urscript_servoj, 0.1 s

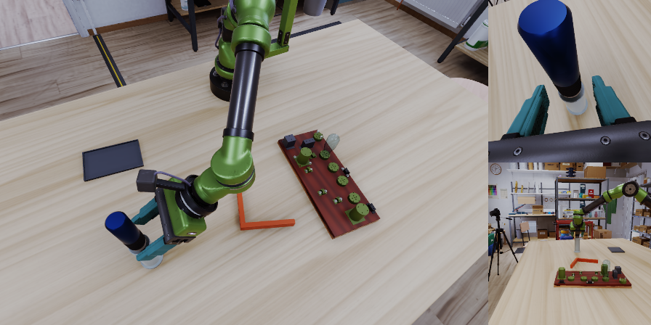R joints 23 48 -13 74 -65 59 -97, 423 -433 130, -13 -75 -65, -99 17 0, 58. Camera 622 -380 588, -45 34 -83, 52 85 7
servoj([0.4006, 0.8317, -0.2322, 1.2896, -1.1319, 1.0311, -1.6883])
rq_move(98)

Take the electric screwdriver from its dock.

servoj([0.4048, 0.8344, -0.2318, 1.2850, -1.1305, 1.0288, -1.6915])
